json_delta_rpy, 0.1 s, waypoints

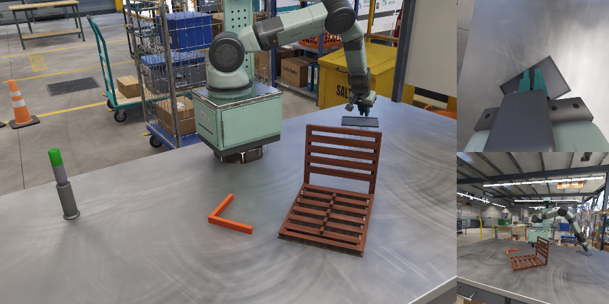R 40 589 41, -25 49 -83, 91 41 -3, 10. Camera 1164 -625 656, -80 40 -44, 47 88 -6

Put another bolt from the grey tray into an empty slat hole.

{"arm": {"position": {"x": 0.2, "y": -1.9, "z": -3.1}, "rotation": {"roll": 5.4, "pitch": 4.4, "yaw": 0.0}}}
